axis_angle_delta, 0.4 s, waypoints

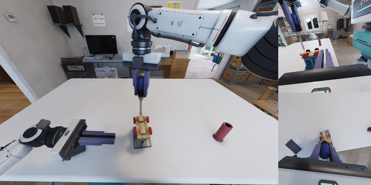R 503 -8 273, -1 0 -100, -34 -94 0, 30. L 358 103 161, 3 -99 -11, -100 -3 0, 9. Base. Camera 159 0 496, 84 0 -54, 0 -100 0

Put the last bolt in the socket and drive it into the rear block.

right position: 0.0 -0.2 -0.3; rotation: -0.04 -0.02 -1.00 0.5; gripper: 0.0
left position: 0.0 0.0 0.0; gripper: 0.9
base: 0.0 0.0 0.0
